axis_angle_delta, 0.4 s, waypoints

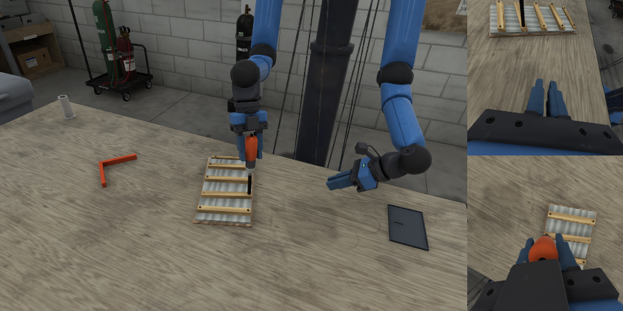R 590 -70 175, 29 23 -93, 65 -76 2, 39. L 498 159 85, 0 -77 -63, -100 0 0, 12. Base. Camera 1239 183 665, -74 -35 -58, -43 90 1

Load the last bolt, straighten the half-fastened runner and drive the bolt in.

right position: -0.1 0.0 -0.2; rotation: 0.00 0.01 1.00 16.4; gripper: 0.1
left position: 0.0 0.0 0.0
base: 0.0 0.0 0.0
